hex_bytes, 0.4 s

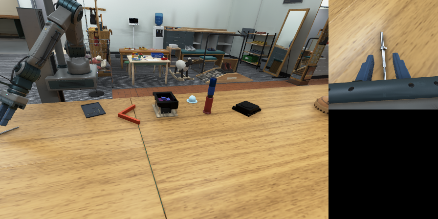R -635 401 580, -31 74 -59, -89 0 46, 36. Base. Camera 458, 3 47 88, 100 -6 0

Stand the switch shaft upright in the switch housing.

7E67FF81F800800800BF4800800800
